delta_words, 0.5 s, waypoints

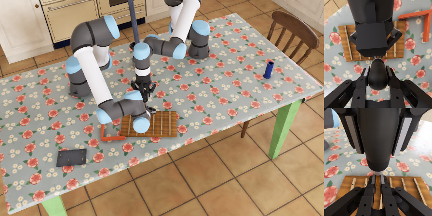R -111 1283 1189, 0 51 86, 100 0 0, 9. L -111 1196 1213, -1 100 -4, -100 0 9, 35. Camera 2151, -1 73 68, 100 1 0

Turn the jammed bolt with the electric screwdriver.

R left 5 up 1 away 1 cw 11 close 9 L up 1 near 1 tipaway 0 close 10
